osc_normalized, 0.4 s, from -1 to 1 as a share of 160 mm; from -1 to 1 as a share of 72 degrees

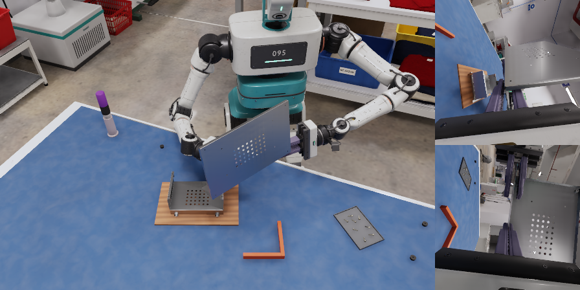R 543 -162 220, 67 73 13, -8 -10 99, 0. L 485 -90 224, 25 -96 -9, -8 -11 99, 18. Base. Camera 1330 -286 1111, -72 3 -70, 8 100 -5

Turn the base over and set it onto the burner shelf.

[0.002, -0.001, -0.003, 0.000, 0.000, 0.000, 1.00, 0.000, 0.000, 0.000, 0.000, 0.000, 0.000, 1.00, 0.000, 0.000, 0.000]
